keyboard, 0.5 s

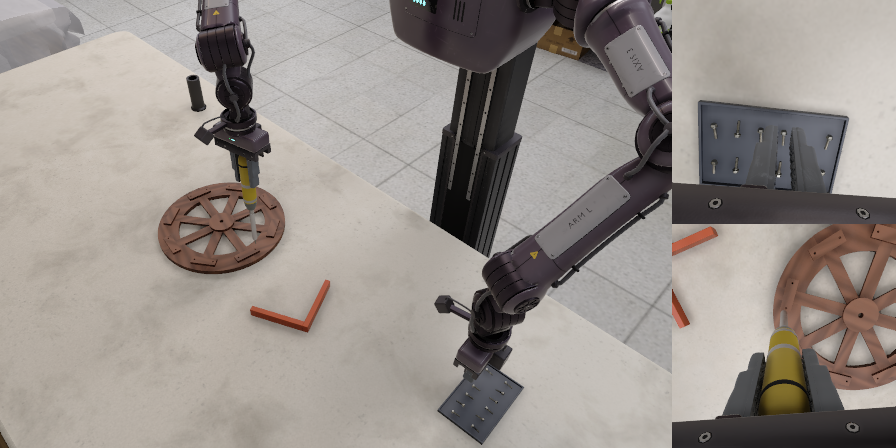R -194 757 905, 0 100 -7, -81 4 58, 30. L 244 929 548, -3 100 4, 65 -1 76, 10. Base. Camera 1739, -1 70 71, 100 1 0

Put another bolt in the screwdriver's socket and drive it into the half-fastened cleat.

R> x29 L> d14 f17 s11 k2 l1
